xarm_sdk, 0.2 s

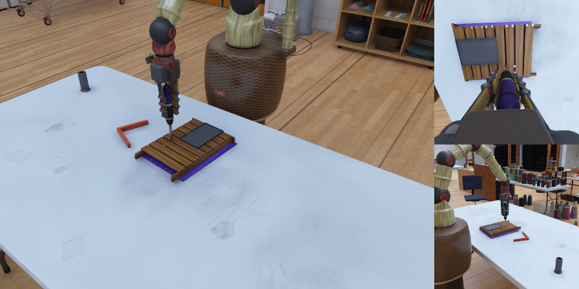R 604 70 171, 2 2 -100, 100 -7 2, 29. Base. Camera 1415 891 828, -65 -49 -58, -60 80 0
arm.set_servo_cartesian([604.0, 69.8, 171.5, 178.7, -1.1, 86.1])
arm.set_gripper_position(188)
base.move(0.0, 0.0, 0.0)

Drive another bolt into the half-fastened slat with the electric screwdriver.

arm.set_servo_cartesian([604.2, 71.5, 189.3, 178.7, -1.2, 86.1])
arm.set_gripper_position(0)
